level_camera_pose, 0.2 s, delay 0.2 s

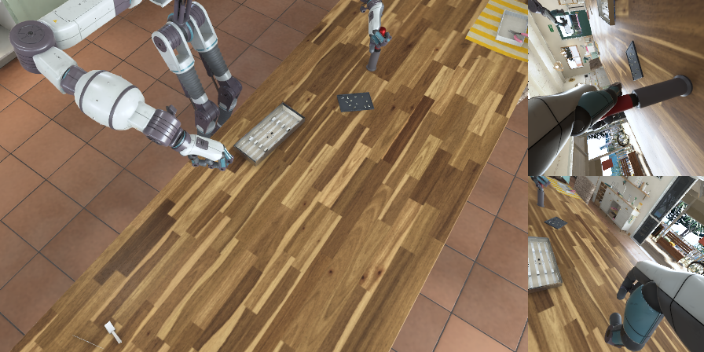R -168 1185 745, 0 100 0, 100 0 -8, 17, tips 25 32 133, 26 85 135, 9 55 93. L 564 1301 1460, 79 41 -46, 52 -3 86, 0, tips 76 -122 97, 32 -69 109, 7 -67 101. Base. Camera 1469, 0 86 51, 100 0 0
R458796436500600500600500492017t500500500i500500500m500500500 L641825615579541454552497586000t500500500i500500500m500500500 B500500500

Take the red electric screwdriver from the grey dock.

Rm500499500 L641825615578542454552497585000t507504502i500505494m500503493
